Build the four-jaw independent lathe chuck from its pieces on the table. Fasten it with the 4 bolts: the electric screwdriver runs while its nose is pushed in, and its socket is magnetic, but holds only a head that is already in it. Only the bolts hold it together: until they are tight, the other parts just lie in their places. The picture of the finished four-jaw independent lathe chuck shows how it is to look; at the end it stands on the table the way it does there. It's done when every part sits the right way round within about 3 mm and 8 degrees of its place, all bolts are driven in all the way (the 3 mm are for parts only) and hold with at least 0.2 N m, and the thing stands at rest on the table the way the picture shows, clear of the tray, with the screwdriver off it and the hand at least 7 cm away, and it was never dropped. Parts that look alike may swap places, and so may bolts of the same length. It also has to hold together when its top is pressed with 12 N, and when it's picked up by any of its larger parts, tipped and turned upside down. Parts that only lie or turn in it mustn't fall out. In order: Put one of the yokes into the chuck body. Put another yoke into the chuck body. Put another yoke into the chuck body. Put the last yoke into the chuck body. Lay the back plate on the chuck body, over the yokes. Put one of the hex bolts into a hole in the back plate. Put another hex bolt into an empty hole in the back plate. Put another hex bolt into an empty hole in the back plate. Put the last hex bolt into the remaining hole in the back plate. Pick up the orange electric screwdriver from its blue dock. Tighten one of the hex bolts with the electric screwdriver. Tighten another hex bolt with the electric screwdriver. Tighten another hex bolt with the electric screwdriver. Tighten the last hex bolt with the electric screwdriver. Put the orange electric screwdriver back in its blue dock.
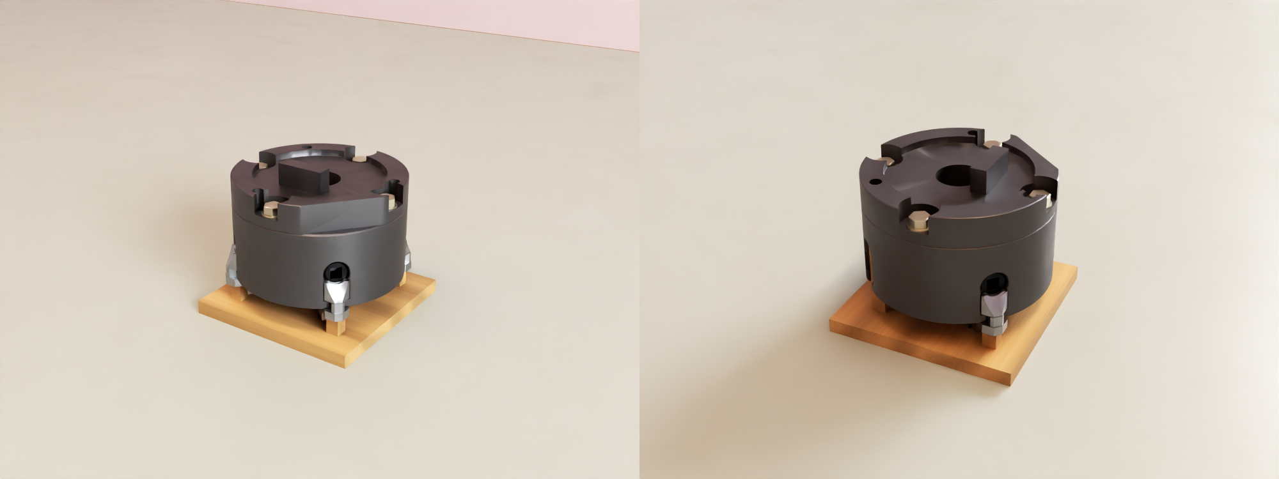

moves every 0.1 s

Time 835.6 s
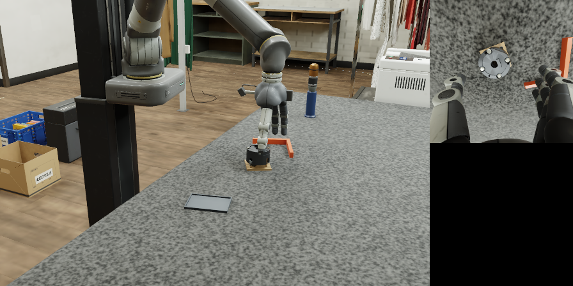C521 R542622581500600497531502595146t500414677i530583679m500583679r470583678e464492584

R508496528489473500500t500509499i500490499m500490499r500489499
R509495533486469501500t500508499i500489499m500490499r500489499e516489522
R510494534484469503500i500489500m500489500r500488500
R511494535483470505500t500507500i500488500m500488500r500487500
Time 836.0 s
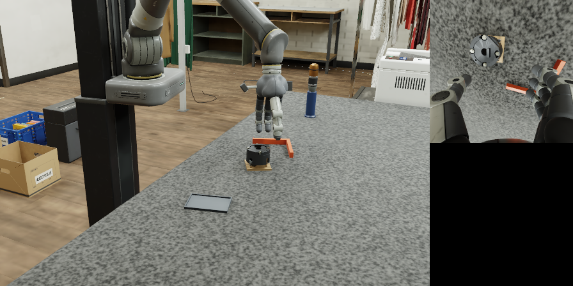C521 R547619594504598478487522597122t500424676i530569678m500570678r470568678e471488594

R512494536481470506500t500507500i500487500m500488500r500487500
R512494537481470508500t500508500i500488500m500488500r500487500e530500528
R511494537482471509500t500509500i500489500m500488500r500494500
R511495536482471509500t500510500i500495500m500495500r500494500
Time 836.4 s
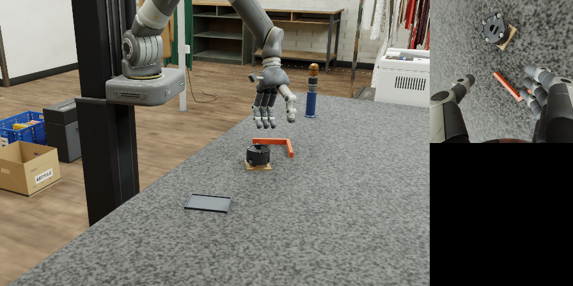C521 R552617610509589454443542570100t500432676i530555678m500555678r470554678e484487607

R510495537483470510500t500510500i500496500m500495500e528507524
R510495538484470509500t500511500
R510495537485468507500t500500499m500499500e519506519
R510495538487467506500t500502500i500497500m500497500r500497500
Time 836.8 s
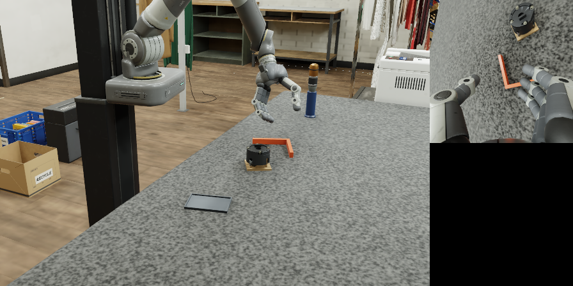C521 R557614627523577441413544523086t500442676i530551678m500551678r470551678e494490617

R510494537488467503500t500504500i500496500m500496500r500496500
R509494536489467499500r500497500e504501509
R508495534490468496500t500505500
R508495531491468494500t500504500i500502500m500502500r500503500e503501503
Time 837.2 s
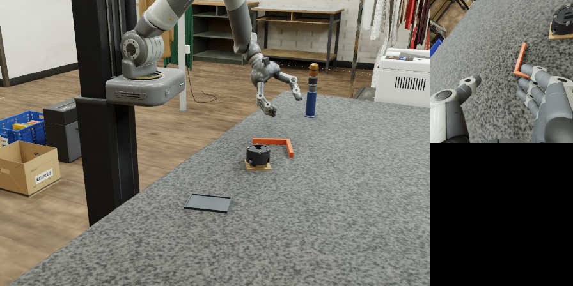C521 R562611643552567447415543470080t500445676i530548678m500548678r470548678e497491622

R509495532490468491500
R509495533489469487500e513510504
R509496534488470485500
R509496533488471484500
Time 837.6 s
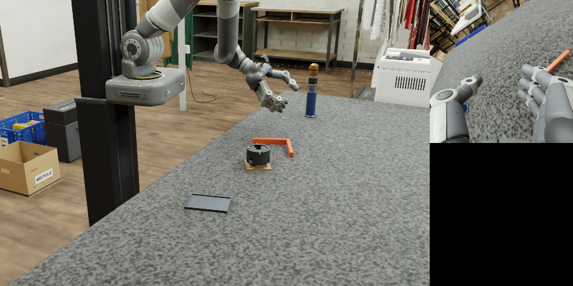C521 R567608658583547469447545428079t500447676i530550678m500550678r470550678e502494624

R509496530487472483500e525527501
R509497528486472482500
R509497526486472483500
R510496526486472484500
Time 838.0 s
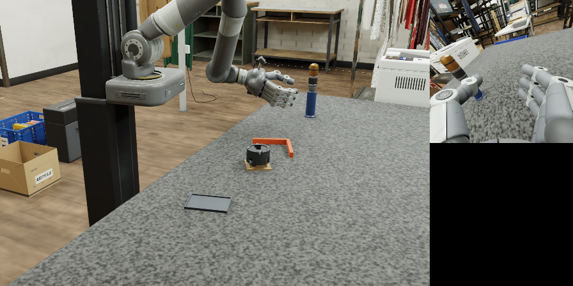C521 R572606673598521502495534406079t500447676i530550678m500550678r470551678e512505625

R510496526486472485500
R510497524486472486500e503500510
R510496523487472488500
R511496520488474492500
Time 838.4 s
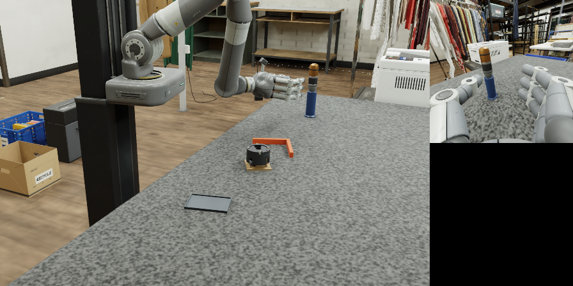C521 R576604686591504541540510409079t500447676i530550678m500550678r470551678e514506629

R515498516492482495500
R518499514495490498500
R517500510
R512500506e501500509
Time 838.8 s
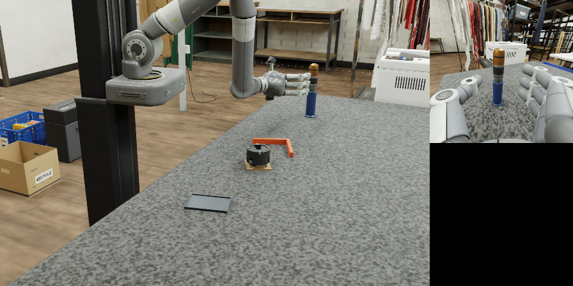C521 R582603693582504557557500418079t500447676i530550678m500550678r470551678e513504634

R506500502500500500500
R502500500
hold
hold
